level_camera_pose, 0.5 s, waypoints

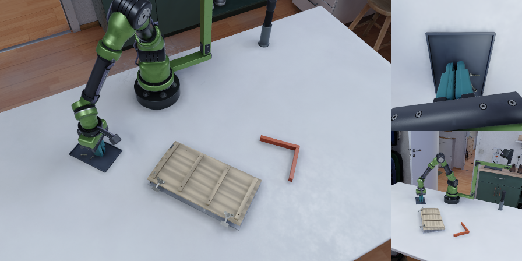R -322 951 609, -5 100 1, -30 0 -96, 6. Camera 967, 0 81 59, 100 0 0
R420738402495600501470500404006

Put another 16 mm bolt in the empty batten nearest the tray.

R439724393536593495488499401000
